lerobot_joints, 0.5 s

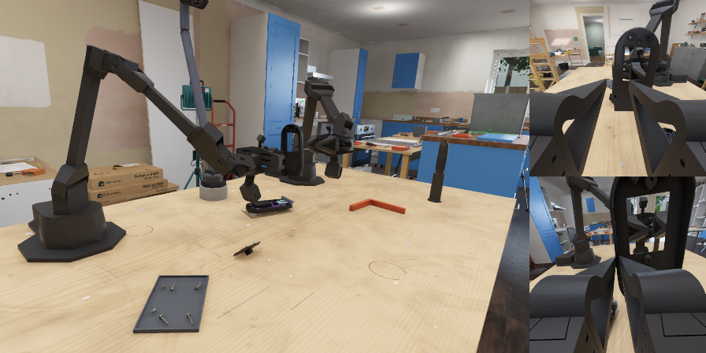R joints 46 15 118 126 60 37, 304 -10 201, -1 100 2, 100 1 -1, 3. L joints 33 13 114 111 64 44, 365 65 226, -1 -100 -1, -100 1 -8, 26. Camera 836 -689 337, -64 74 -23, 75 66 4
{"right_j1.pos": 46.1, "right_j2.pos": 15.3, "right_j3.pos": 117.8, "right_j4.pos": 125.7, "right_j5.pos": 59.8, "right_j6.pos": 36.8, "right_grip.pos": 5, "left_j1.pos": 33.3, "left_j2.pos": 13.2, "left_j3.pos": 113.6, "left_j4.pos": 110.9, "left_j5.pos": 64.0, "left_j6.pos": 43.7, "left_grip.pos": 39}

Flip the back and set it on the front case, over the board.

{"right_j1.pos": 46.1, "right_j2.pos": 15.3, "right_j3.pos": 117.8, "right_j4.pos": 125.7, "right_j5.pos": 59.8, "right_j6.pos": 36.8, "right_grip.pos": 0, "left_j1.pos": 37.1, "left_j2.pos": 14.8, "left_j3.pos": 110.4, "left_j4.pos": 113.0, "left_j5.pos": 59.4, "left_j6.pos": 43.5, "left_grip.pos": 39}
